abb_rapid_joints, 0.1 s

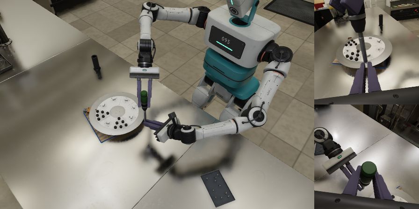R joints 103 30 -99 83 -81 44 4, 643 -19 261, 47 54 -70, 75 -66 0, 30. L joints 62 20 -62 54 -63 56 -72, 630 -17 112, 15 -87 -46, -98 -18 0, 7. Torso joints 320. Base. Camera 1029 515 1025, -43 -49 -76, -77 64 1
T_ROB_R: MoveAbsJ [103.0,30.5,-99.1,83.2,-81.5,43.6,4.4], vmax, fine, tool0;
T_ROB_R: g_MoveTo 30.2;
T_ROB_L: MoveAbsJ [62.4,20.4,-62.4,53.8,-62.8,56.0,-72.4], vmax, fine, tool0;
T_ROB_L: g_MoveTo 6.6;
Set_torso [319.9];
Set_base [0.0,0.0,0.0];

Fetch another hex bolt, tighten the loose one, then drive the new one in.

T_ROB_R: MoveAbsJ [103.6,31.0,-98.4,83.1,-80.6,44.6,3.5], vmax, fine, tool0;
T_ROB_R: g_MoveTo 0.3;
T_ROB_L: MoveAbsJ [62.5,23.0,-62.6,56.2,-63.1,56.7,-71.7], vmax, fine, tool0;
T_ROB_L: g_MoveTo 16.3;
Set_base [0.0,0.1,0.0];
